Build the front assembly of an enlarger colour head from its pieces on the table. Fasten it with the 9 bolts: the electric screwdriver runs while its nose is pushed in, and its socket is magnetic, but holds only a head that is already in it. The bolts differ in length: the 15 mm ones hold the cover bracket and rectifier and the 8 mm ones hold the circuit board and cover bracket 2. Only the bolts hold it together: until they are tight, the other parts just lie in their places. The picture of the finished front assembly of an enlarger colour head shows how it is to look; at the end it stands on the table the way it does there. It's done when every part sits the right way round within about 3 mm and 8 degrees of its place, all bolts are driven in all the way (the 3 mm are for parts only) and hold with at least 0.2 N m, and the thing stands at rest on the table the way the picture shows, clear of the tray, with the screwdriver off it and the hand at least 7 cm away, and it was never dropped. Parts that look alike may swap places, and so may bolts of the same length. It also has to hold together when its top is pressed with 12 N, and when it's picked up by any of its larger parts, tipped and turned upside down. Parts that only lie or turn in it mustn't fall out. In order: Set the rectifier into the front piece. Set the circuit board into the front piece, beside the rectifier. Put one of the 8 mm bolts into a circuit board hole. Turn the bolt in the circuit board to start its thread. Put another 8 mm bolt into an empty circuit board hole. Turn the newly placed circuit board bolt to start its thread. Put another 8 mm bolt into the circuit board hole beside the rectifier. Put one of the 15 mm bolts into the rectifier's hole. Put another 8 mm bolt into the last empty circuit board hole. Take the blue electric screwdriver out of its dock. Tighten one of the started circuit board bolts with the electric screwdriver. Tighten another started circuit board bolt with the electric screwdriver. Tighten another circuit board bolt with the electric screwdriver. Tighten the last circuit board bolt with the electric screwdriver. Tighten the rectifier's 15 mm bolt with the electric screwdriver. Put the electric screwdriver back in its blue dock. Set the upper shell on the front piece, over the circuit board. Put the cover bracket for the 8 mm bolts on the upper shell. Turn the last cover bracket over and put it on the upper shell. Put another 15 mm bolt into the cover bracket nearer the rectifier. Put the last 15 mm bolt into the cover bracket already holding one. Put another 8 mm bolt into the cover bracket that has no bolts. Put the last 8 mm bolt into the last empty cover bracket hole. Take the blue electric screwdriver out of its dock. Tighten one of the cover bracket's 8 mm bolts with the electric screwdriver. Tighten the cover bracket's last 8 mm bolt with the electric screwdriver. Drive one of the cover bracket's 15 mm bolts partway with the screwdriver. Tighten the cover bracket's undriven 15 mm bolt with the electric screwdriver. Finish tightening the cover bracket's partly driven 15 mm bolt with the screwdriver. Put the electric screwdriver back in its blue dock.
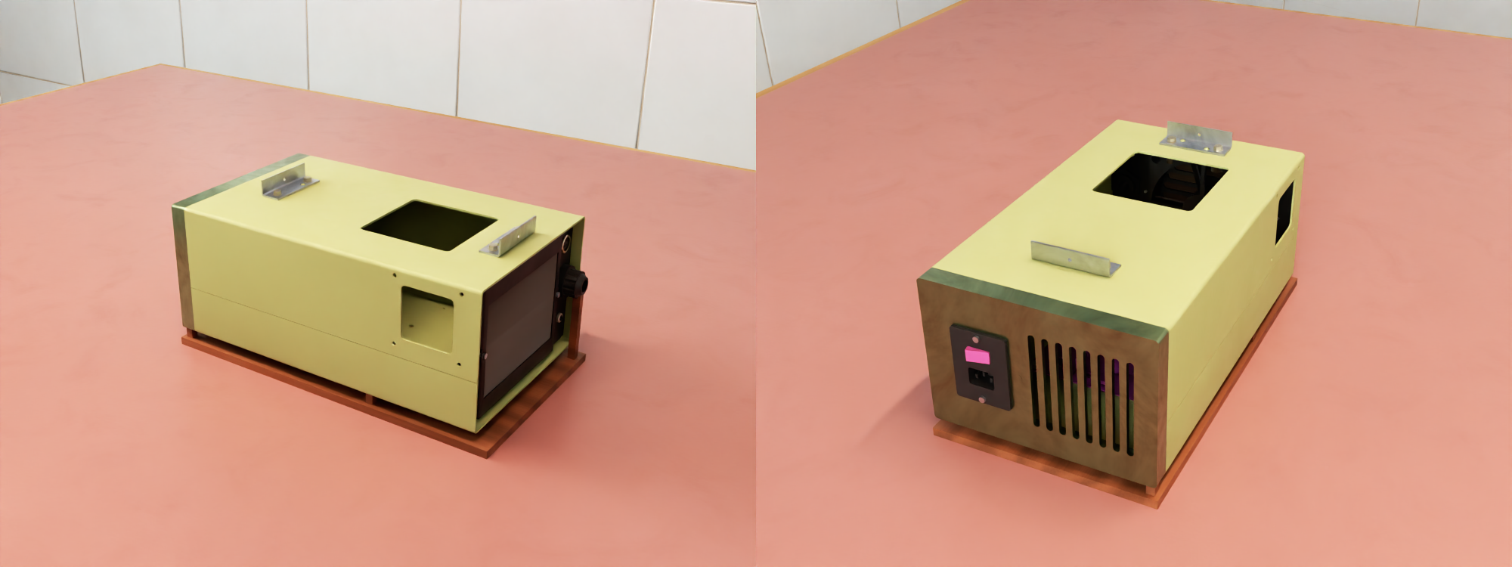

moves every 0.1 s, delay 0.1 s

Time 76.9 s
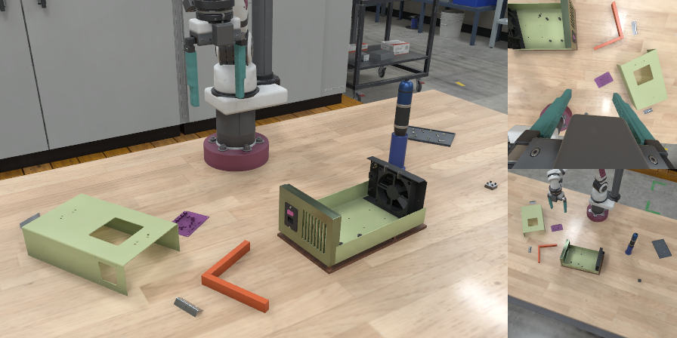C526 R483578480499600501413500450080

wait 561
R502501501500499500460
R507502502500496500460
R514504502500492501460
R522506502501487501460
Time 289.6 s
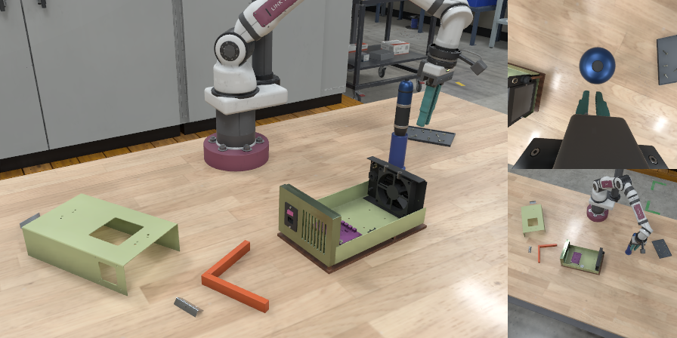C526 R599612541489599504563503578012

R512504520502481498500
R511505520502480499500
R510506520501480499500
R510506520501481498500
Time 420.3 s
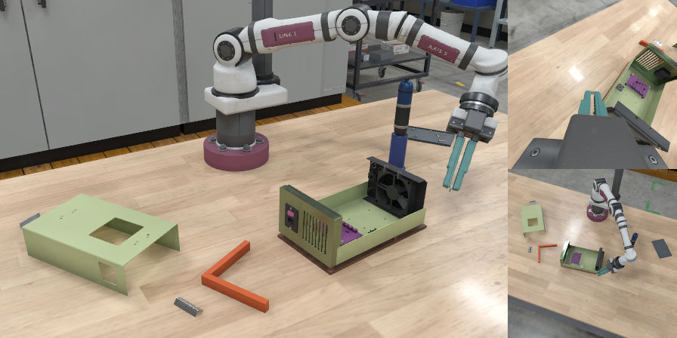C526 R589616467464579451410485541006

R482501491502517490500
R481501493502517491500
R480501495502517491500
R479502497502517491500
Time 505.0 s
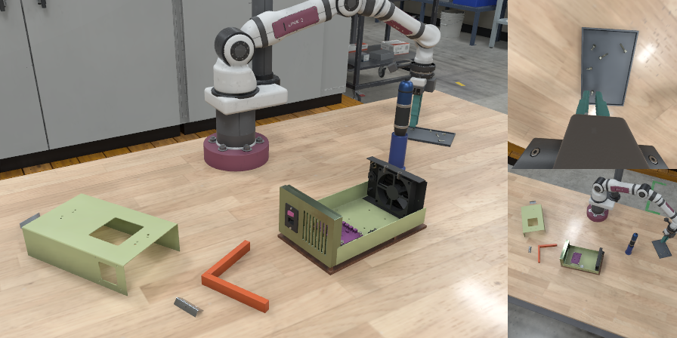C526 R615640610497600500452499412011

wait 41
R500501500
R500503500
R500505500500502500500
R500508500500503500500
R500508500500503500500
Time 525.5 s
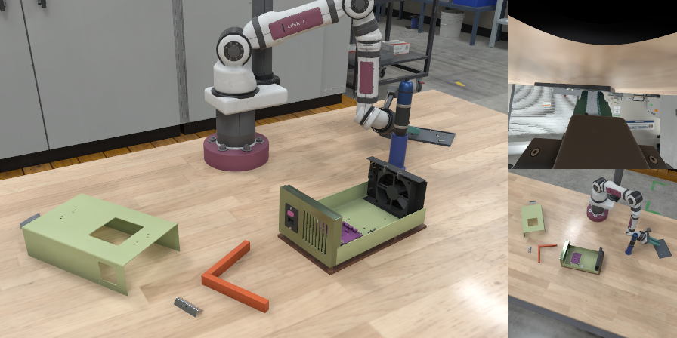C526 R613642603567539563432499573017

hold
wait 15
R500500500
R499499500
hold
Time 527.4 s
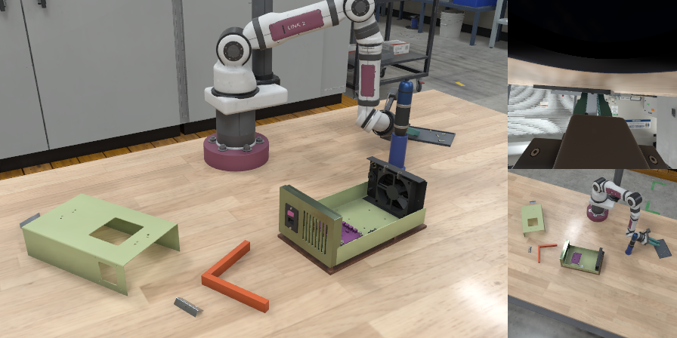C526 R613643603566539564431499572017

R499500499
R500502499500500500483
hold
hold
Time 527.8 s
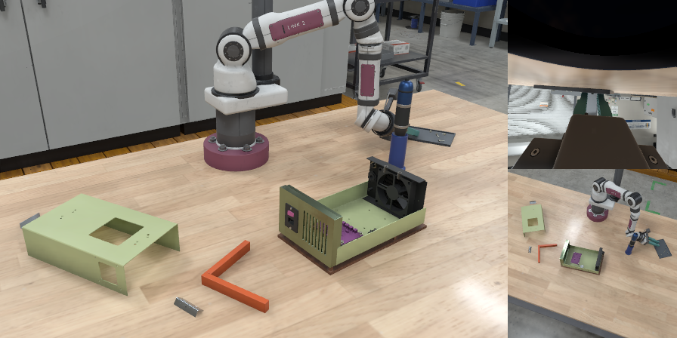C526 R613643602566539564431499572015

hold
hold
hold
hold
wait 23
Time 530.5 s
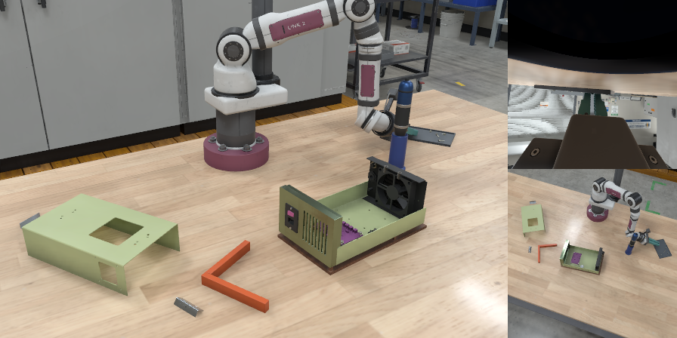C526 R613643602566539564431499572006

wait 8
R499498501
R499492501
R497485499499499500500
R492481495497497501500
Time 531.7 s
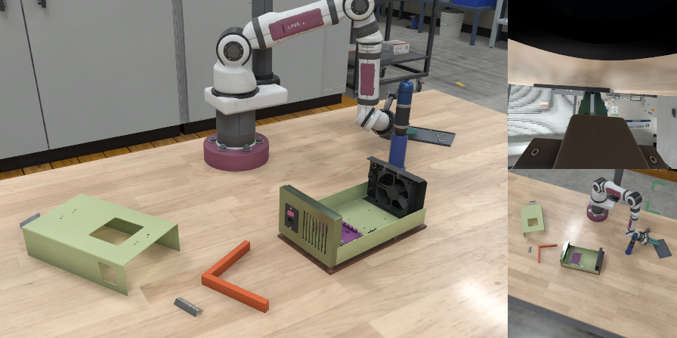C526 R612641603566539564431499572006

R483483488494494501500
R471489480490491501500
R460494474488489501500
R454496472486487502500
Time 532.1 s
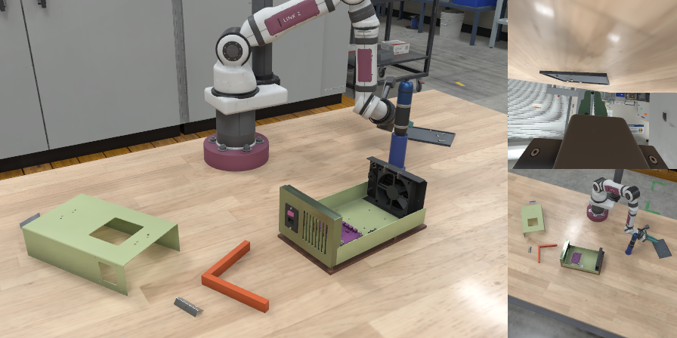C526 R603635596560547565425506565006

R454497471486486503500
R456498471485486503500
R460497469485486502500
R464497466485486502500
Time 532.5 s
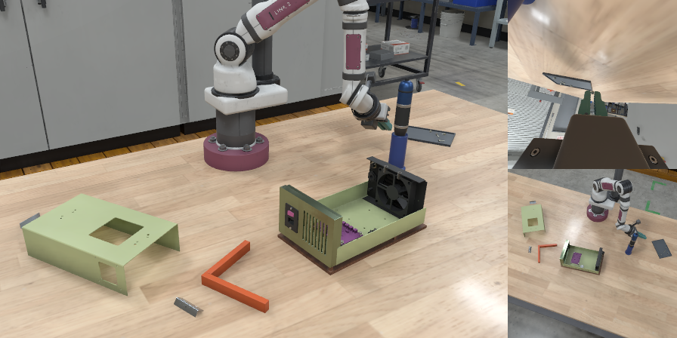C526 R585633584547561564414516549006

R470497461486486502500
R476498454485487502500
R478499450485487501500
R478499450484487501500
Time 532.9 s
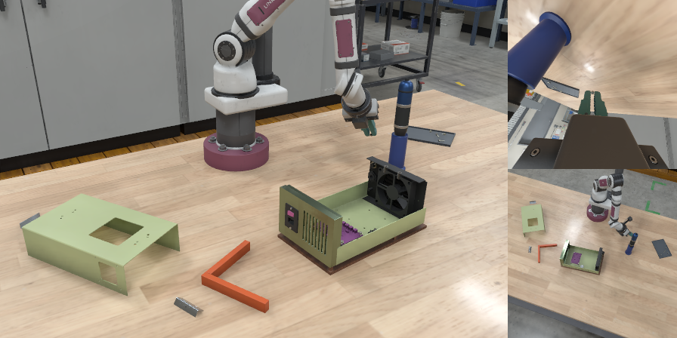C526 R573631567535573558407522528006

R478499452484487502500
R478497452484487503500
R478497452484487503500
R479497452484487503500
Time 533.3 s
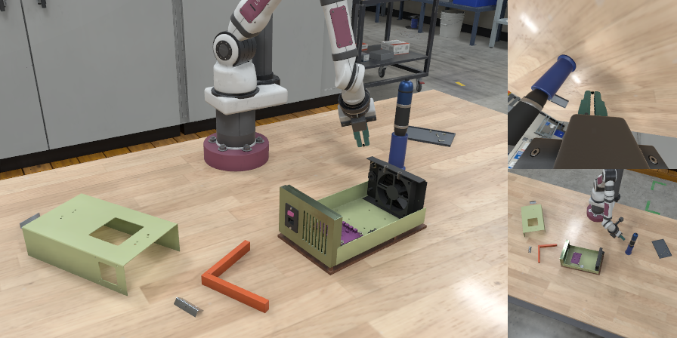C526 R565630548524585548403524506006

R479497451484487503500
R479496450484487503500
R478495449484487503500
R478493450484488503500
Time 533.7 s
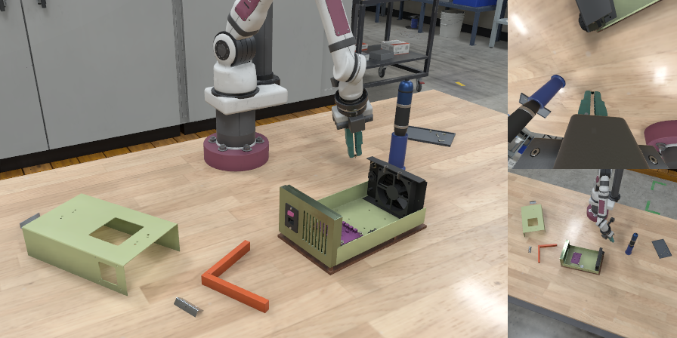C526 R556628528515593532404521483006

R479493449484488504500
R480493448484488504500
R481493447484488504500
R481494447484488504500
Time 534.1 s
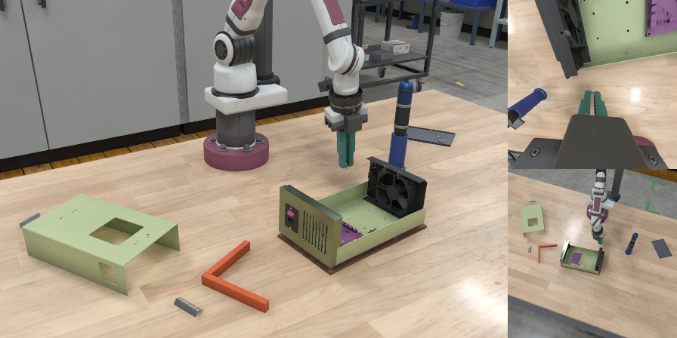C526 R548625507508599514408512464006

R482496448484488505500
R482498448484488505500
R484503455486489504500
R488510466489492503500
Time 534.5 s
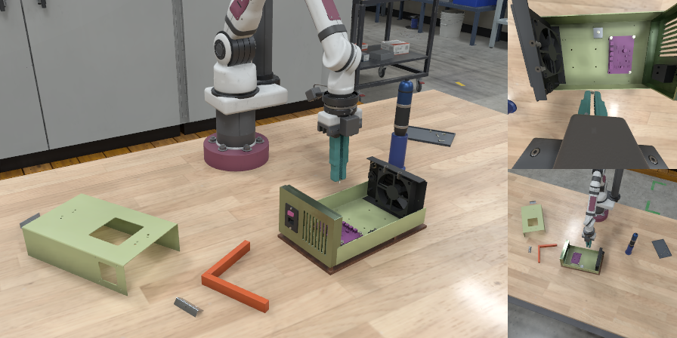C526 R541624486502600495415499448006

R493517479493495502500
R496522489496497501500
R498523495
R500520499
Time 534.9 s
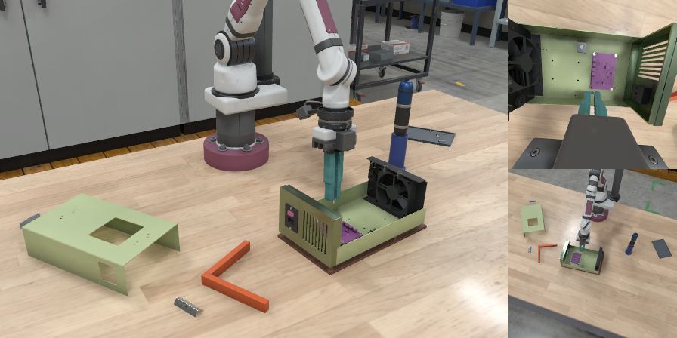C526 R538631479500599487419492442006

R500513501
R500506501
hold
hold
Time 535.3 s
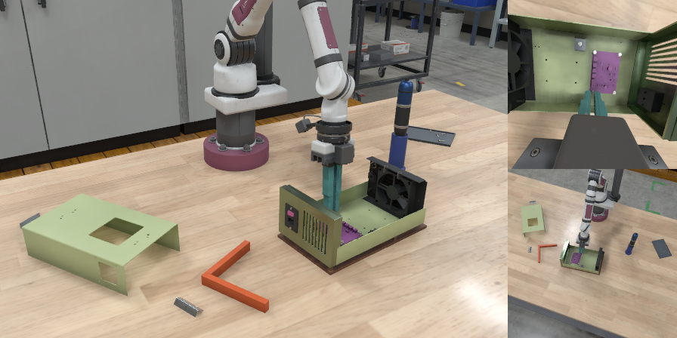C526 R538636479500599486419492442006

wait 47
R500502501
R500504502500500499500
hold
hold
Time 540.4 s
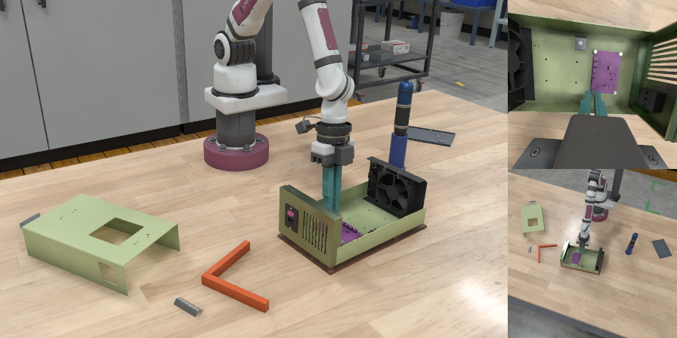C526 R538637479501599486419493442006

hold
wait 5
R501500500
hold
R501500500
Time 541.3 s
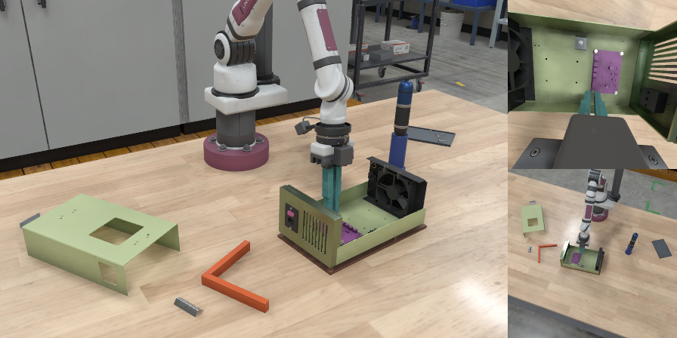C526 R538637479501599486419493442006

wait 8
R499500500
hold
hold
hold
hold
hold
hold
hold
R500500500499501499500
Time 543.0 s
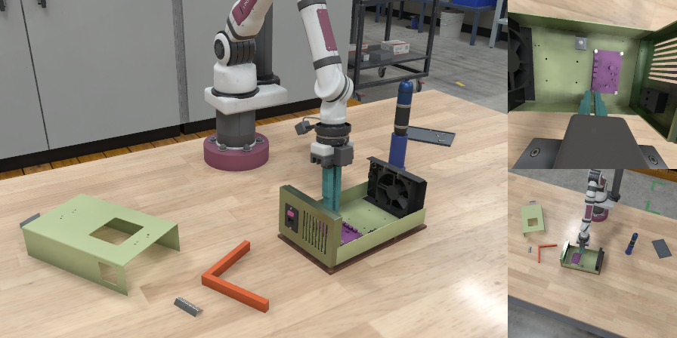C526 R538637479501599486419493442006

R500500500497502498500
R500500500497502498500
R500501500
R500502500
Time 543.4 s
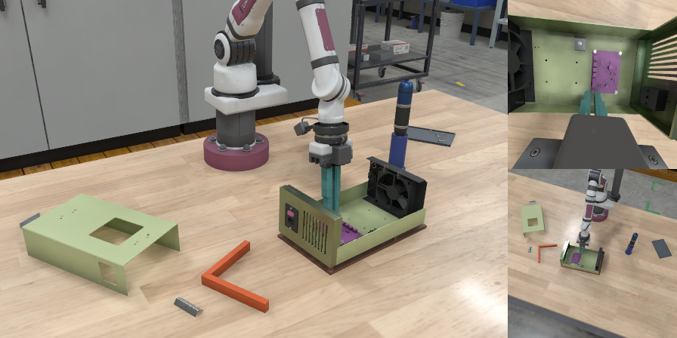C526 R538637479503599483417493444006

R500503500
R500503500
R500503500
R500502500
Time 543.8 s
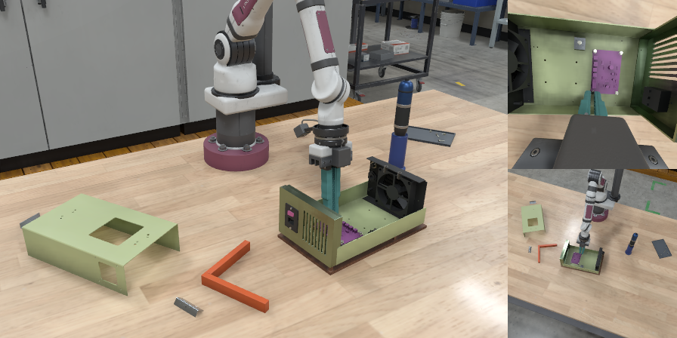C526 R538638479503599483417493444006

R500502500
hold
hold
hold
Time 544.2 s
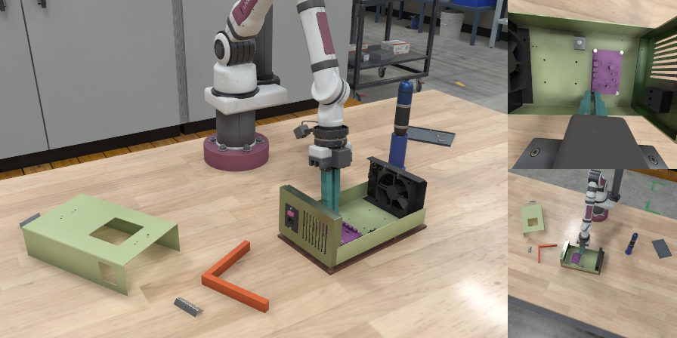C526 R538638479503599483417493444006

hold
hold
hold
hold
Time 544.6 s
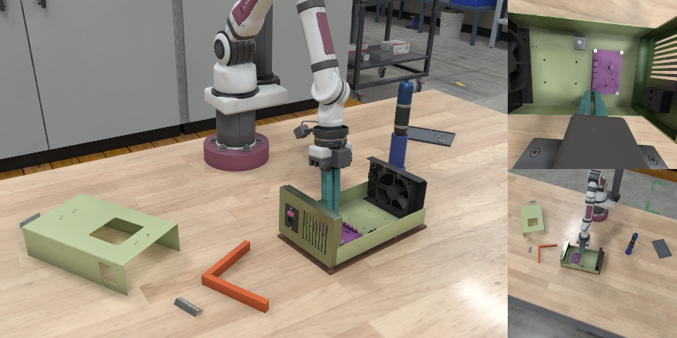C526 R538638479503599483417493444006

R500501500500500500514
R500501500500500500505
hold
hold
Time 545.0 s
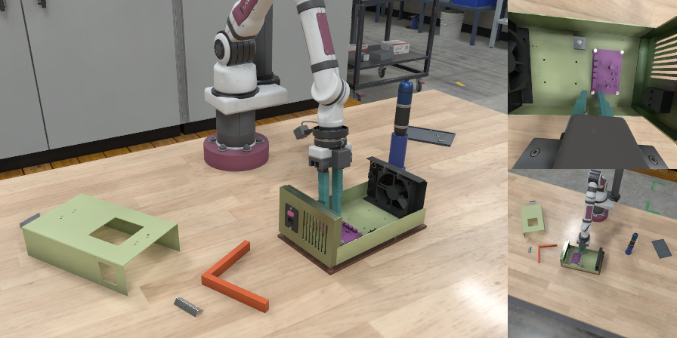C526 R538639479503599483417493444011

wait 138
R500499500
R500494500
R500488499
R501478500
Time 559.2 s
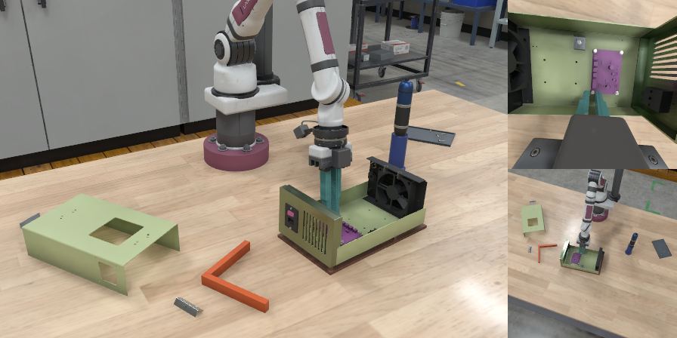C526 R538637479503598483417493444011

R503470501500498500540
R509468504500492500540
R515471506500487500540
R519475508500483499534
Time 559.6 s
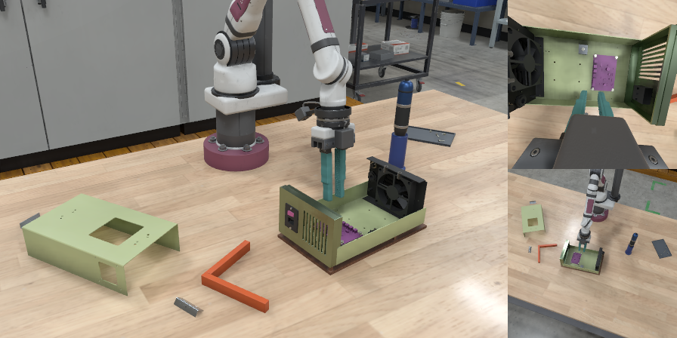C526 R541625480504598483421493439035

R520478510500481499500
R518478510500480499500
R516477510500480499500
R517478513501481499500
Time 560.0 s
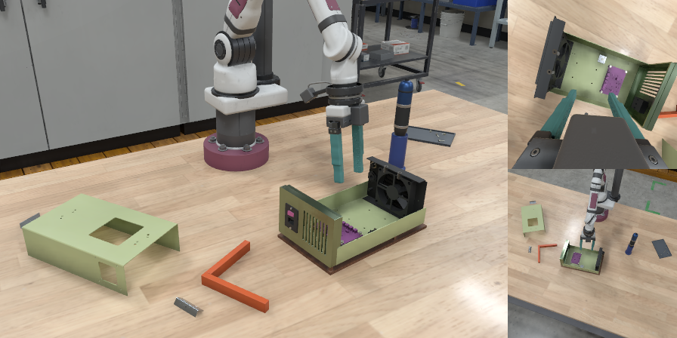C526 R548616484510598484440493420062

R519481518501481499500
R522484522502480498500
R525486524502480498500
R525489526502481497500
